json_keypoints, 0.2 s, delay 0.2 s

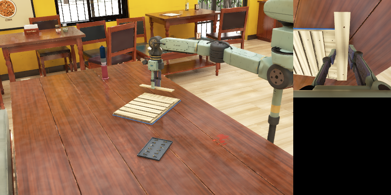R 545 -627 61, 10 6 -99, -81 -58 -12, 35. Base. Camera 1223 892 690, -35 -85 -39, -92 40 -5
{"arm": {"points": [532.6, -634.2, 179.7, 566.9, -610.8, 63.8, 522.6, -642.3, 57.3]}, "base": [0.0, 0.0, 0.000]}

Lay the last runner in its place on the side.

{"arm": {"points": [535.7, -623.5, 177.1, 566.9, -602.2, 60.7, 528.7, -629.3, 55.1]}, "base": [0.0, -0.2, 0.000]}
